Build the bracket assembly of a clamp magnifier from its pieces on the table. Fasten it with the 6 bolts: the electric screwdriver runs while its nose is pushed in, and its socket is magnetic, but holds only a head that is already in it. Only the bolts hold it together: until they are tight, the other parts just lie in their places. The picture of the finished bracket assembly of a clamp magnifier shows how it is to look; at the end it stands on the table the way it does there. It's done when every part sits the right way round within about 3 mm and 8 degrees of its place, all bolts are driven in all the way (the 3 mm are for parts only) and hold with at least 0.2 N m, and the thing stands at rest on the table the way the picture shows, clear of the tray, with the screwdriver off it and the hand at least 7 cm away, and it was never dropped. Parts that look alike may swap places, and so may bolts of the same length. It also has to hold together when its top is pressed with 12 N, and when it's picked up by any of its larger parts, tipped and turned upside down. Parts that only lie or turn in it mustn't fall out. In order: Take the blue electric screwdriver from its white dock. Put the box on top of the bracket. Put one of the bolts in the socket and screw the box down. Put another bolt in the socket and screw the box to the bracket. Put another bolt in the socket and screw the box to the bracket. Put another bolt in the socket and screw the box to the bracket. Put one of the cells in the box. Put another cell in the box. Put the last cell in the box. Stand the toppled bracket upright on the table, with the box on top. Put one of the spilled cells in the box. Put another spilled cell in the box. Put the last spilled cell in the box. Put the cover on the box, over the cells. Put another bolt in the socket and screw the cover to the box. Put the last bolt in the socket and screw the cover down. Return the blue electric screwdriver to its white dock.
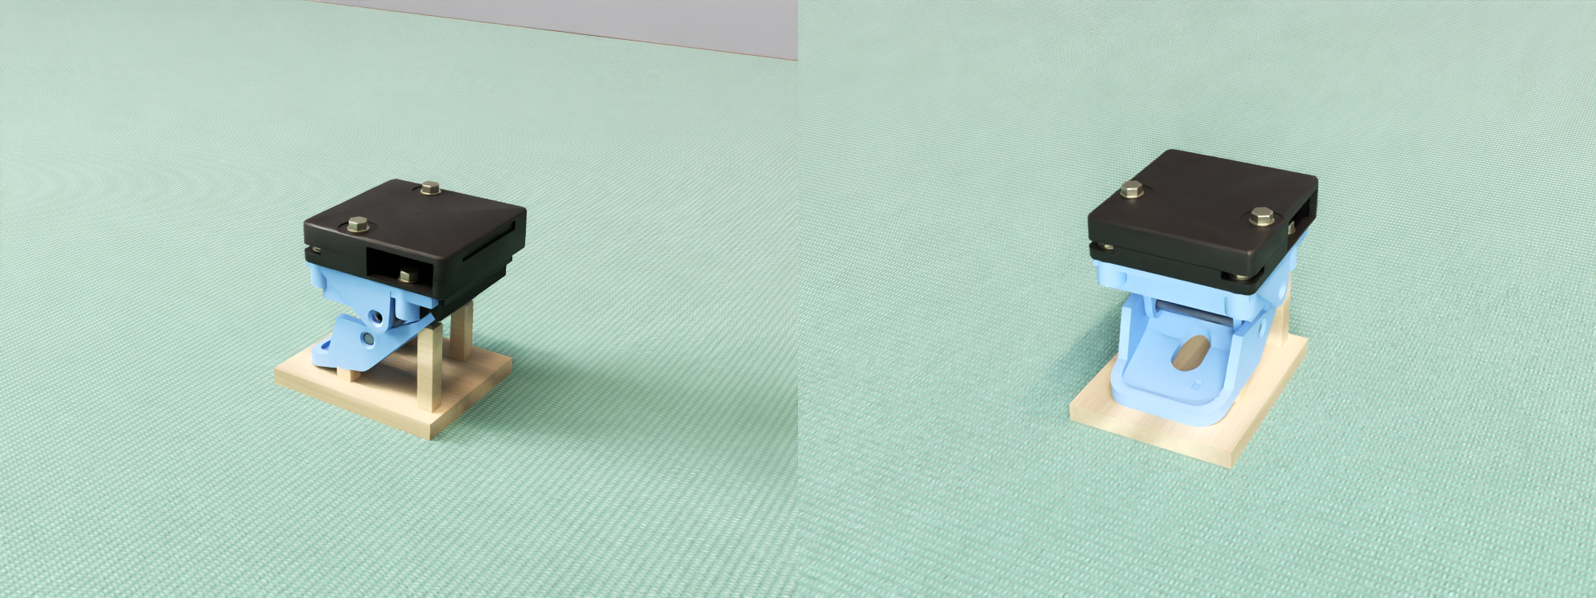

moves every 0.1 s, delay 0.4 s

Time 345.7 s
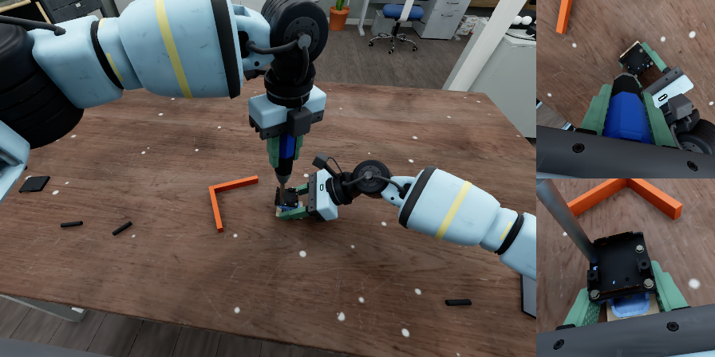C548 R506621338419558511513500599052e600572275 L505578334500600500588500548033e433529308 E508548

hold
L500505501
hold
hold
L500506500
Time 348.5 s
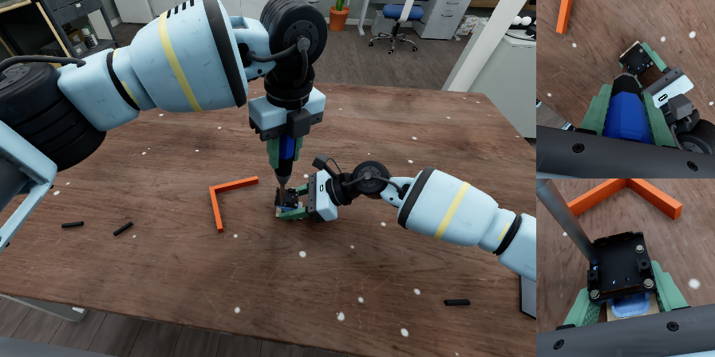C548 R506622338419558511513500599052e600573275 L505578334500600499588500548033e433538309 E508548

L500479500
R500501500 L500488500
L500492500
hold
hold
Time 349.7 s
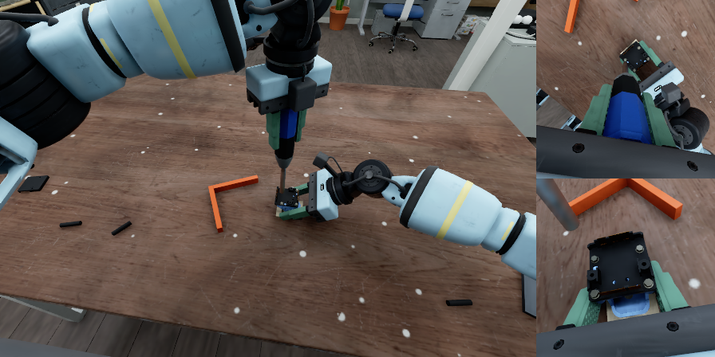C548 R507621338419558511513500599052e600572275 L505567333500600500588500547033e434529308 E508548

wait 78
R500500500500500500518
L496498499
L489498498
R503497499 L477497496e476490497
R509493499e507495496 L464496494e463486495
R518486498 L456494493
R527484494 L452497491499500501500
R532472497 L453490491
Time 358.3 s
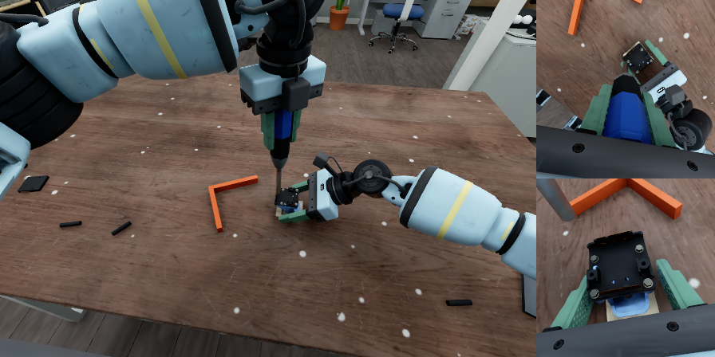C548 R507622338419558511513500599070e600573275 L500568333500600500588500547033e428529308 E508548

R532472495 L453491491e457498486
R532472490500494495500 L453491493
R535477481500486487490 L453491493
R538491470500477479500 L453492492e461494478
R542503464502470472500e507473504 L455490491e462489474
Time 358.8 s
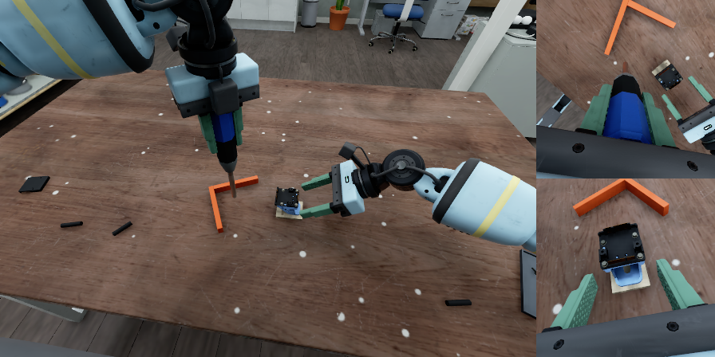C548 R521611336419558511513500599070e611567269 L475565328500600500588500547033e404527302 E508548

R545510460506466469500 L454490492
R546513459509465468500 L453491492
R546507464514465471500 L454487493
R546510466516464474500 L454490492
R545508467515464480500e522486475 L463491493
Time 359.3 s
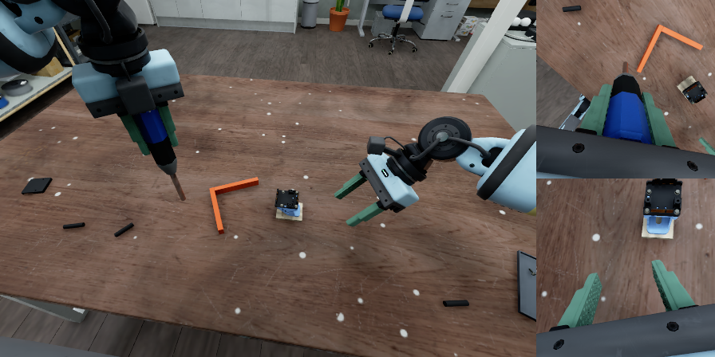C548 R543607320450585485469498595060e618552268 L449561324500600500588500547033e383525290 E508548

R544506466513465487500 L475493495e486500483
R542506465509465493500 L487496498
R541506463505465497500e527498451 L495497499
R539507464502466499500 Le499499500
R535509466500467499500e517500450
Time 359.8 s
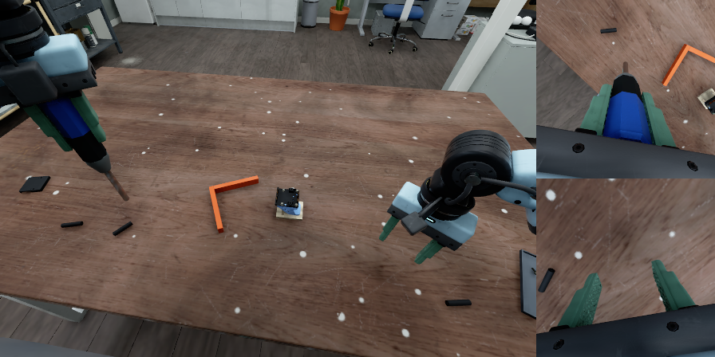C548 R568609301497600496417499555060e629543255 L428555319500600500588500547033e370526276 E508548

R525510476499475499500 Le500497500
R514513486499487500500
R505507496
hold
R500501500
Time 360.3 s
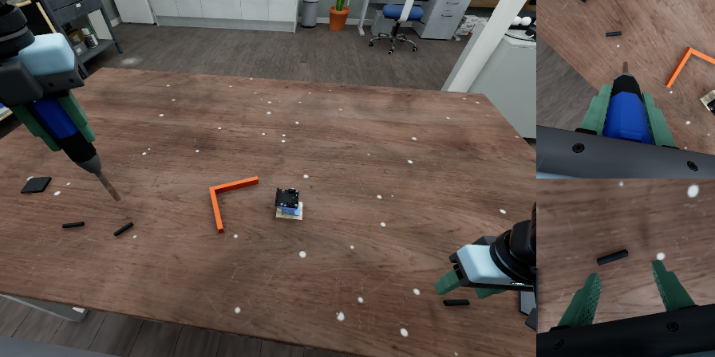C548 R587616284500600501400500499060e640545231 L427557320500600500588500547033e369528276 E508548

hold
hold
hold
hold
hold
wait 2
